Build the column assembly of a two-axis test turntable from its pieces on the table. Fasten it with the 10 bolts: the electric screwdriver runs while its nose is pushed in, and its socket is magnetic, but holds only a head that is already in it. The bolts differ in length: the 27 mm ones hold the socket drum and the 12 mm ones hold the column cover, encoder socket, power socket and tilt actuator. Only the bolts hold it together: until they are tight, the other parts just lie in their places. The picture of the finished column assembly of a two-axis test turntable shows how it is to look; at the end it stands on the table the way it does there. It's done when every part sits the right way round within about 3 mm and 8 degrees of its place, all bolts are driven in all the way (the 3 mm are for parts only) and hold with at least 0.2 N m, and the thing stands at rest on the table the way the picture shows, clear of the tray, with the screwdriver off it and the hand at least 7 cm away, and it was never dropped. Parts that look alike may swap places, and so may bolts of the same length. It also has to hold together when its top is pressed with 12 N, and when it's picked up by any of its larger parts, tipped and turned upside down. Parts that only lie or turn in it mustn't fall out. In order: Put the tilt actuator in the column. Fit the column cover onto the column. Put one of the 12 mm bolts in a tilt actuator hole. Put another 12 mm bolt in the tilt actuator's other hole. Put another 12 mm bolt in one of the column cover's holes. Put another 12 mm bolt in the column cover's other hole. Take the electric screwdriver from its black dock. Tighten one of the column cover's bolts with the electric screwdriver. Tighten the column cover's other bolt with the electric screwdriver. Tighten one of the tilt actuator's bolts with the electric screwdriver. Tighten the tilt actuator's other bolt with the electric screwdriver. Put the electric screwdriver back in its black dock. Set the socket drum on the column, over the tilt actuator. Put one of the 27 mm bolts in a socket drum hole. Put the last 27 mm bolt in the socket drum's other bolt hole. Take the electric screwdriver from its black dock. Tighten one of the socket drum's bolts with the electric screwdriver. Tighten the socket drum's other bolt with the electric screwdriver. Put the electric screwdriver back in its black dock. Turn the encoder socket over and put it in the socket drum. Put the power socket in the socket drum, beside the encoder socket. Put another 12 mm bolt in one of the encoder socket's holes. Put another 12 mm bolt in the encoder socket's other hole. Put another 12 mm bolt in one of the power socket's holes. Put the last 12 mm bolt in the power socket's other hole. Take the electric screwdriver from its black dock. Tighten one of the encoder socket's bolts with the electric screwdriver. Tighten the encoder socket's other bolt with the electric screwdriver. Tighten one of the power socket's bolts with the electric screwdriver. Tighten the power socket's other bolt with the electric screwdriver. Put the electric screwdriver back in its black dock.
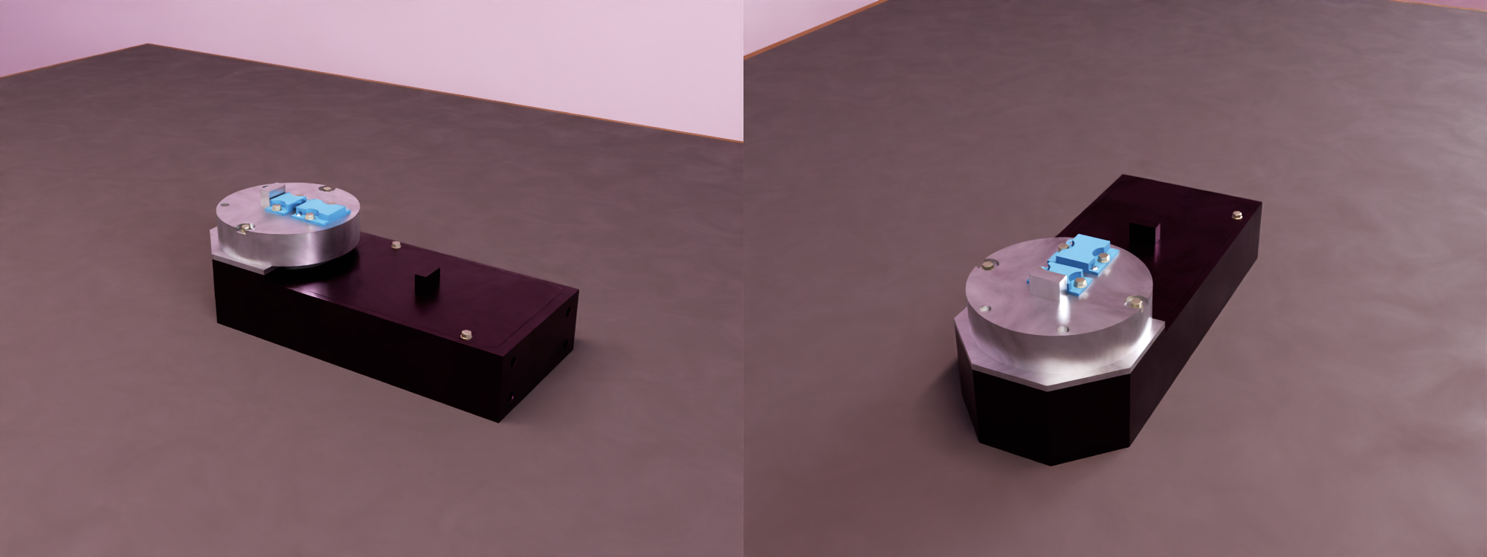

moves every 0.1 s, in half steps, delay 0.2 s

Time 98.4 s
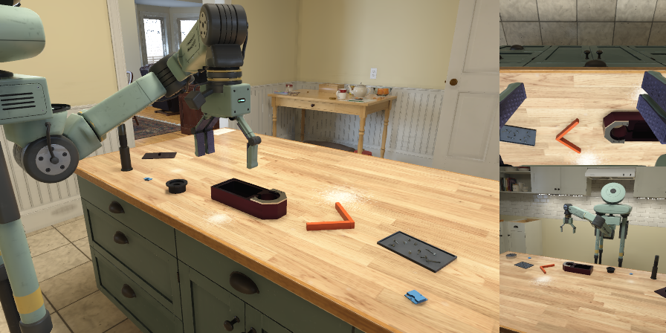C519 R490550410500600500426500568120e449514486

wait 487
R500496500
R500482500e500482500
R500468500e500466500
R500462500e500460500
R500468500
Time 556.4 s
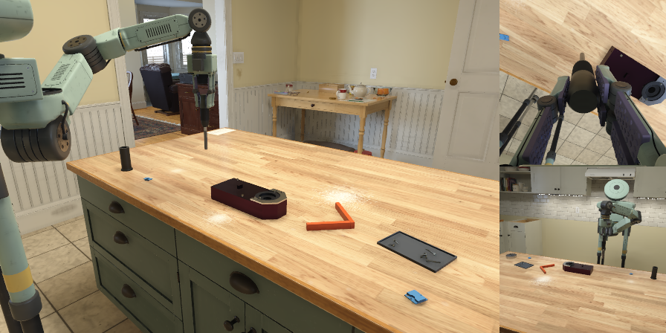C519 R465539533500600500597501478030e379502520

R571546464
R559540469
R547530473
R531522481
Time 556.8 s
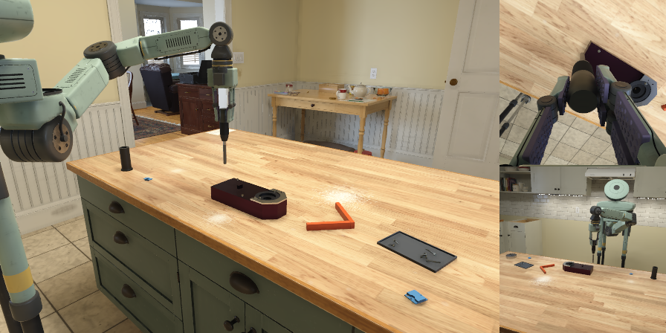C519 R483551524500600500597500477030e395506520

R517512489
R508508497
R504504499
R502502499
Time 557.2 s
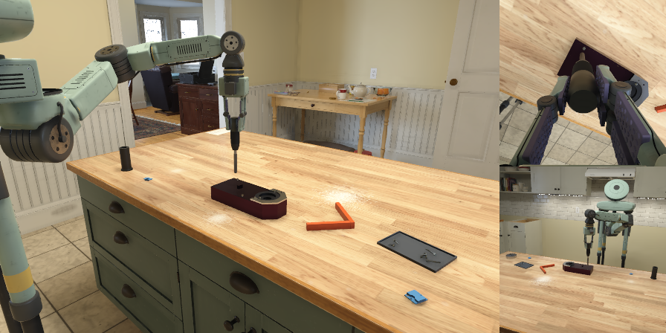C519 R489555520500600500597500477030e399508520

hold
hold
hold
hold
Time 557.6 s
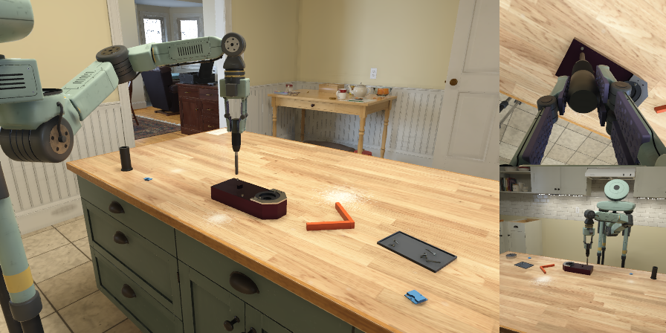C519 R489556520500600500597500478030e399508520

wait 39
R501502502
R502508506
R503514510
R504516512
R502514509
R501510504
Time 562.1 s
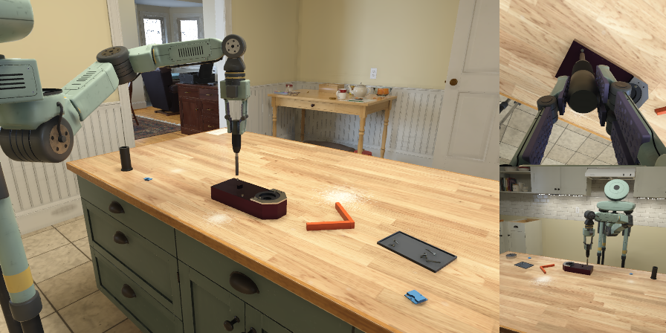C519 R489558521500600500597500478030e400509520

R500506503
R500504500
R500504500
R500504500
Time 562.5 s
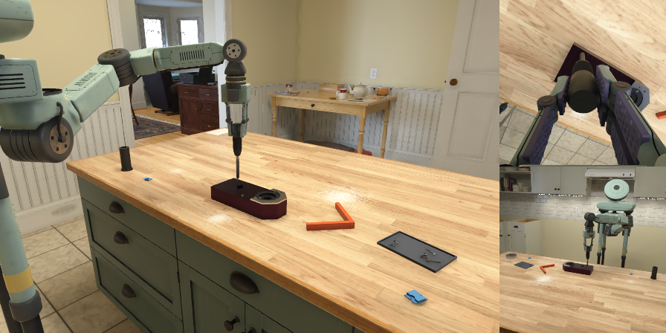C519 R490560522500600500597500478030e400510521

R500508500
R500510500
R501512502
R501512502
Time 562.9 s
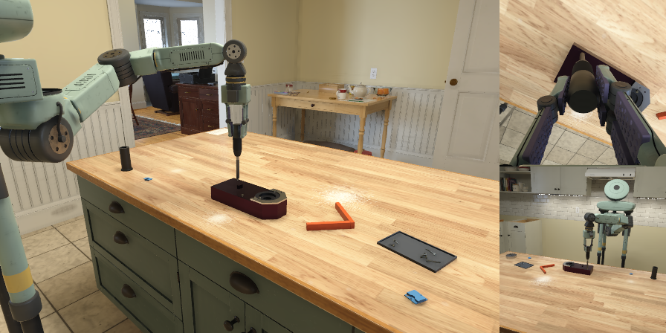C519 R490561522500600500597500477030e400511521

R501512502
R500510500
hold
hold
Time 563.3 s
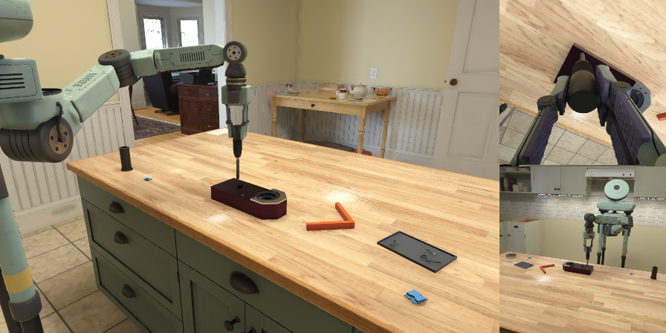C519 R490562522500600500597500477030e400511521

R500508500
hold
hold
hold
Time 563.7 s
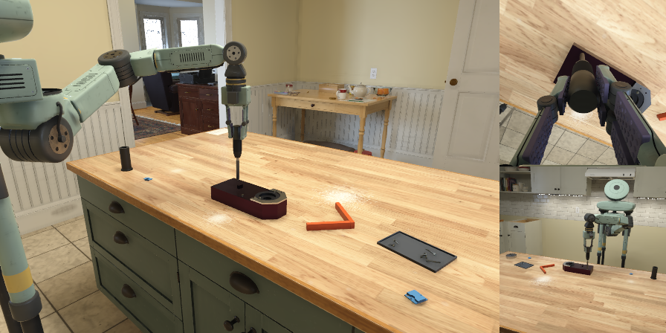C519 R490562522500600500597500478030e400511521

hold
hold
hold
hold
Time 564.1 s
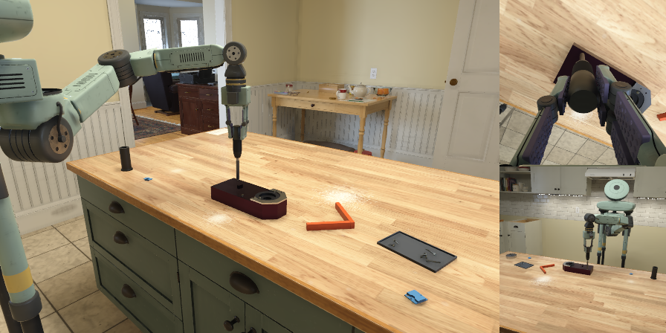C519 R490562522500600500597500478030e400511521

hold
R501508502
hold
hold
